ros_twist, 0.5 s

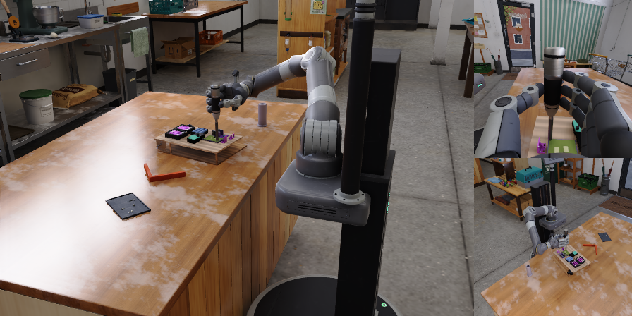R 517 -243 218, 17 99 0, 99 -17 0, 28, tips 0 -27 176, 30 24 178, 0 24 177, -30 24 178. Base. Camera -206 1396 751, 34 -86 -39, -93 -36 -2

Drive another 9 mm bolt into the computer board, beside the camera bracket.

twist: {linear: {x: 0.000, y: -0.001, z: 0.002}, angular: {x: 0.00, y: 0.00, z: 0.00}}
gripper: {position: 0.013}
thumb: {thumb_x: 0.000, thumb_y: 0.000, thumb_z: 0.000}
index: {index_x: 0.000, index_y: 0.000, index_z: 0.000}
middle: {middle_x: 0.000, middle_y: 0.000, middle_z: 0.000}
ring: {ring_x: 0.000, ring_y: 0.000, ring_z: 0.000}
cmd_vel: {linear: {x: 0.000, y: 0.000}, angular: {z: 0.000}}
